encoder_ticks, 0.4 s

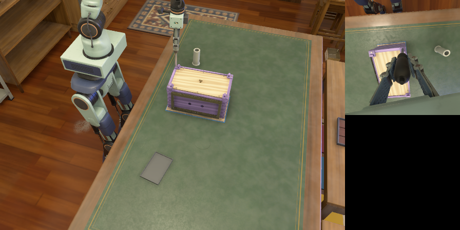R joints -15 12 12 121 -3 48 17, 374 163 1070, -2 -1 -100, -20 98 0, 30. Torso joints 447. Base. Camera 738 -1001 2000, -20 60 -77, 95 31 -1
1879,2188,2179,3429,2011,2592,2237,30,447,0,0,2048

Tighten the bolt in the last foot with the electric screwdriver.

1877,2194,2179,3429,2009,2586,2241,0,447,0,0,2048
